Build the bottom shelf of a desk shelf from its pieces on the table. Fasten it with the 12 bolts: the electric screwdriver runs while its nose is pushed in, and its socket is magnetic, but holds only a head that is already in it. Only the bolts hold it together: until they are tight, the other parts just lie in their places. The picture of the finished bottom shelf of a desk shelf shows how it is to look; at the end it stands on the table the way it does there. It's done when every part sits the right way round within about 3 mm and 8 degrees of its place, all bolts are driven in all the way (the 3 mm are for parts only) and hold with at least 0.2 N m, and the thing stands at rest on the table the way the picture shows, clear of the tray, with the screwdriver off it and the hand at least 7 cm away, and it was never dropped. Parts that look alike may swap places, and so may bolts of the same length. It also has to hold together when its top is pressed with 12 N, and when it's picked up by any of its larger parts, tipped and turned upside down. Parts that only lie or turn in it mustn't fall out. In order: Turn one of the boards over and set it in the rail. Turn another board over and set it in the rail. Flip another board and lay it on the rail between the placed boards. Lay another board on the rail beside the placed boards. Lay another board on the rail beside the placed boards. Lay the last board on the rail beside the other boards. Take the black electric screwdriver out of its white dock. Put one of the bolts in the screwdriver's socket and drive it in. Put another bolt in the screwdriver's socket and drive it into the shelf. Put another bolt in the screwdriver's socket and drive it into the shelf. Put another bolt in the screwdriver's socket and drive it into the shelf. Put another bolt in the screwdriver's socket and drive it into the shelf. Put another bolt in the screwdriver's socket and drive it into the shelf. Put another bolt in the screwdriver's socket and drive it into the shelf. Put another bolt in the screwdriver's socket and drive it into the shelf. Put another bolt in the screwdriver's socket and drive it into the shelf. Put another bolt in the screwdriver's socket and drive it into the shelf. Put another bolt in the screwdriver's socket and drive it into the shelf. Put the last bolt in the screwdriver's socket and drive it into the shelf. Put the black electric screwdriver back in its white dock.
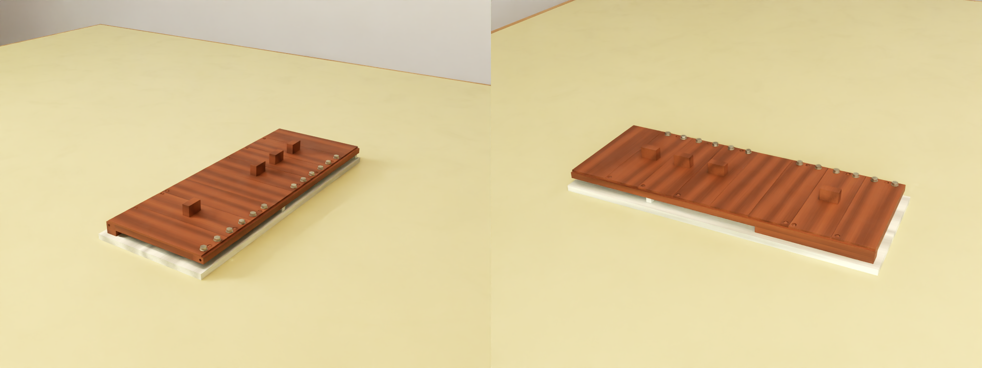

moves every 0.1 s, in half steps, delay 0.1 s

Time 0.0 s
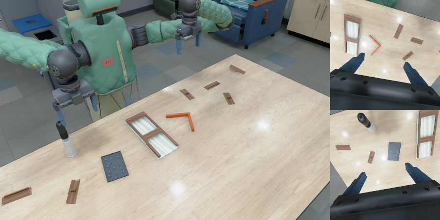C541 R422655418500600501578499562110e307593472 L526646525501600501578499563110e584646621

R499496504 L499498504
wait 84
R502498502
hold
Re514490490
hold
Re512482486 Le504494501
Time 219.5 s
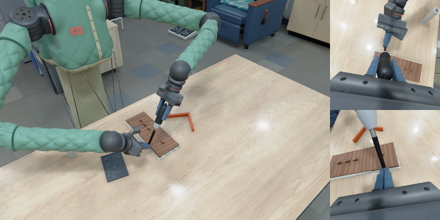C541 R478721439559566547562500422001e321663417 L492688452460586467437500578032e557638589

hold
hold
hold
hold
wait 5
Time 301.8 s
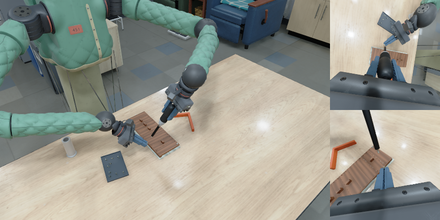C541 R476721442575566498497501400002e317649413 L499676441452588504447468579032e549637565

hold
hold
hold
hold
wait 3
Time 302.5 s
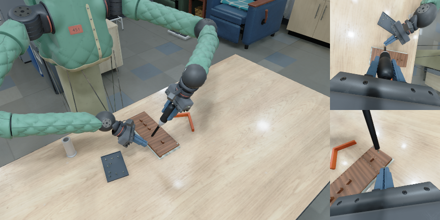C541 R476721442575566498497501400002e317649413 L499676441452588503447468579032e549637565

hold
hold
hold
hold
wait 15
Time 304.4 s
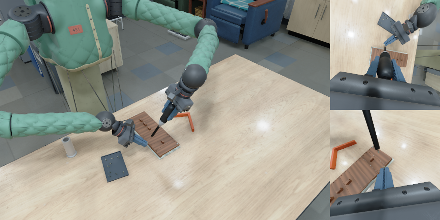C541 R476721442575566498497501400002e317649413 L499676441452588503447468579032e549637565

hold
hold
hold
hold
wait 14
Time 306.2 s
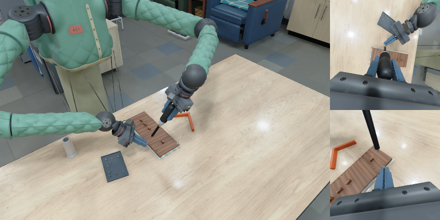C541 R476721442575566498497501400002e317649413 L499676441452588503447468579032e549637565

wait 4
L502498502508486501500
L502506500520464503500
L504508501528450502500
L504508503530446503500
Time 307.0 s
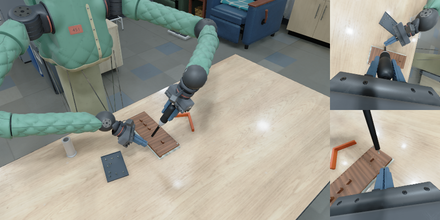C541 R476721442575566498497501400002e317649413 L499677441451587504438462569032e549637564

L504504503532444503500
L502506502532446503500e494494487
L502504500532446503500
L502504502532446501500
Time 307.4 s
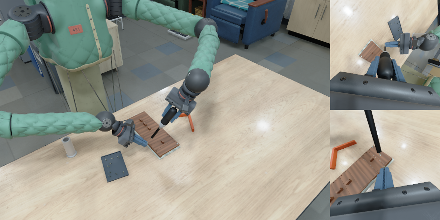C541 R476721442575566498497501400002e317648413 L500680440448585504419449528032e549635565

L502506502534446501500
L502504502534446501500
L502504502534446501500
L502504502534446503500
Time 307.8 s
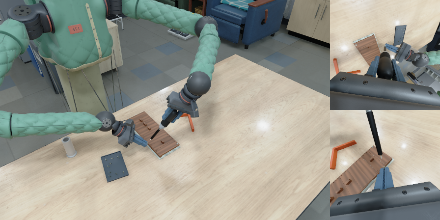C541 R476721442575566498497501400002e317648414 L501682440446584504417448481032e549634565

L502504502534448503500
L502506502536448502500
L500504502536446502500
L500504502536448502500
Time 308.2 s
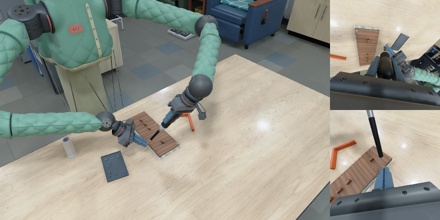C541 R476721442575566498497501400002e317648414 L501684440444583504431456443032e549632564

L500506502536450502500
L496508501536452502500
L493512503526464500500
L489514506e492504485
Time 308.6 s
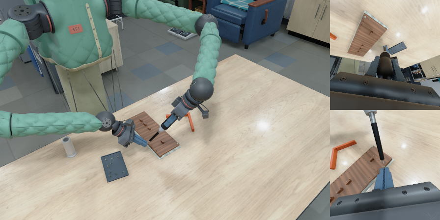C541 R476721442575566498497501400002e317648414 L501687440441581504465479409032e549631564

L489510506502496500500
hold
hold
hold
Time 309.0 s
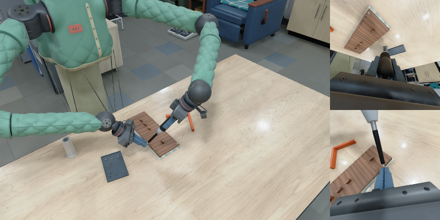C541 R475722442575566498497501400002e317648414 L499689440441581504471484406032e549630564

hold
hold
hold
hold
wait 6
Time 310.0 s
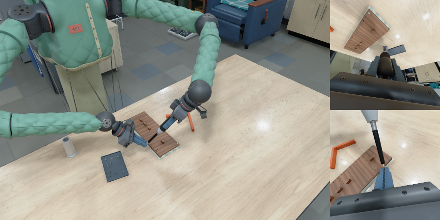C541 R475722442575567498497501400002e317648414 L499689440441581504471484406032e549630564

hold
hold
hold
hold
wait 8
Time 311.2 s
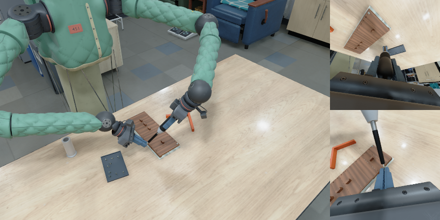C541 R475722442575567498497501400002e317648414 L499689440441581504471484406032e549630564

hold
hold
hold
hold
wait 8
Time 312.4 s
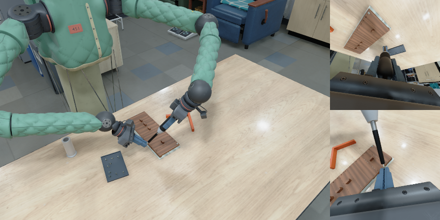C541 R475722442575567498497501400002e317648414 L499689440441581504471484406032e549630564

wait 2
L498504500502502502500
L496510497504504503500
L494510499
L494508501
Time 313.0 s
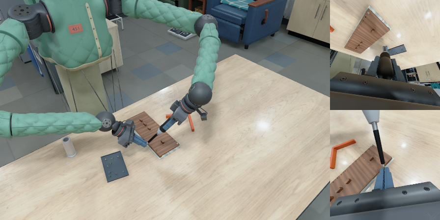C541 R475722442574567498497501400002e317648414 L499690439440580506470485406032e548631562

L491506503
L491506505
L491506505
L491508505497506504500
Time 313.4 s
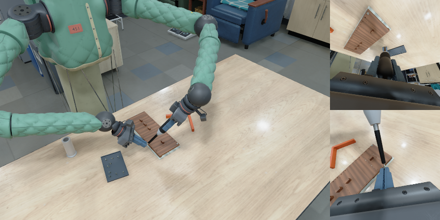C541 R475722442574567498497501400002e317648414 L499691439441581506470485406032e548631562

L491508505475536504500
L491506505450572507500
L491506505438588509500
L491506505432594510500
